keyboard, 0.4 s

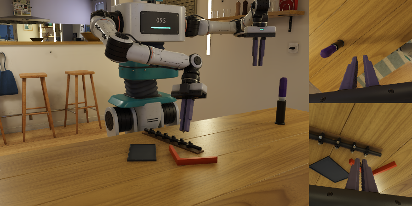R 110 304 1011, -14 89 -44, 82 -14 -56, 6. L 479 92 1345, 0 100 0, -100 0 -2, 15. Base. Camera 379, 0 20 98, 100 0 0

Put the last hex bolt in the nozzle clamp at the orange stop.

R> d27 f24 w1 k7 q4 j12 x6
